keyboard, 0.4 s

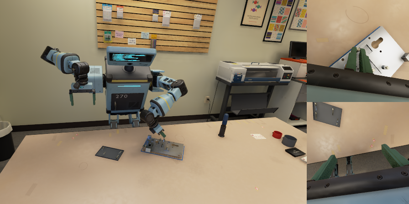R -385 440 980, 0 100 0, -96 0 -27, 110. L 117 661 1032, 58 78 26, 43 -2 -90, 8. Base. Camera 731, 3 38 92, 100 -7 0

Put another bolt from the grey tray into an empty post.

L> f2 x2
